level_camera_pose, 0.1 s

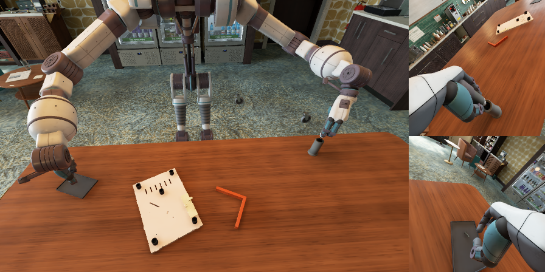R -585 676 468, 1 100 0, -59 1 81, 6, tips 24 39 133, 26 77 136, 8 54 93. L 560 574 639, 4 100 2, 45 -3 89, 13, tips 24 -39 153, 33 -82 155, 8 -65 150. Base. Camera 1487, -1 68 73, 100 2 0
R354669367501600500441501581006t500500500i500500500m500500500 L640644410504600502545497589013t500500500i500500500m500500500 B500500500

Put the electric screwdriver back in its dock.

R354669367502600500441501581007 L640648410504600501545497589000t501467487i497525492m499507496
